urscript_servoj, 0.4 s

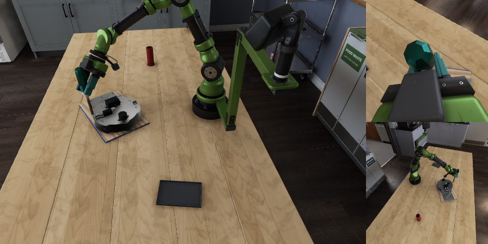R joints 26 22 27 100 28 41 -86, 520 78 204, 48 49 -73, 71 -70 0, 38. Camera 250 957 765, -9 -75 -65, -99 13 0
servoj([0.4485, 0.3922, 0.4728, 1.7475, 0.4935, 0.7081, -1.5025])
rq_move(153)

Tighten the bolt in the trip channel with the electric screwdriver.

servoj([0.4603, 0.4101, 0.4871, 1.7760, 0.5269, 0.6660, -1.5320])
rq_move(179)
